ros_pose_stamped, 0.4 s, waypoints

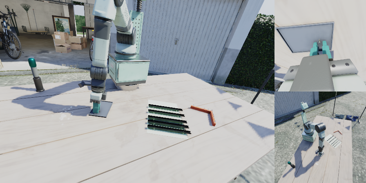R 278 -293 17, -5 -9 -99, 91 -41 -1, 17. Camera 861 -373 451, -77 43 -47, 43 90 11
pose: {position: {x: 0.2785, y: -0.2927, z: 0.0172}, orientation: {x: 0.839, y: 0.542, z: -0.045, w: 0.026}}
gripper: {position: 0.0174}

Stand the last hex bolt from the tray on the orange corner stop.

pose: {position: {x: 0.2786, y: -0.2928, z: 0.0172}, orientation: {x: 0.838, y: 0.544, z: -0.045, w: 0.026}}
gripper: {position: 0.0095}
